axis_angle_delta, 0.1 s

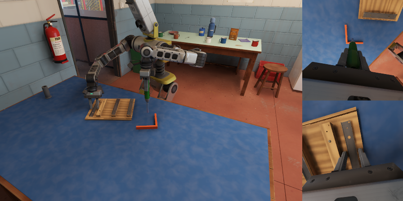R 563 -41 24, 17 18 -97, 70 -72 -1, 35. L 401 339 267, 0 0 -100, -83 -56 0, 28. Base. Camera 977 959 734, -59 -60 -55, -71 70 -1

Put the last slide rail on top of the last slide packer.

right position: 0.0 0.0 0.0; rotation: 0.70 -0.51 0.49 0.1; gripper: 0.0
left position: 0.0 0.0 0.1; rotation: 0.22 -0.94 -0.27 0.1; gripper: 0.0
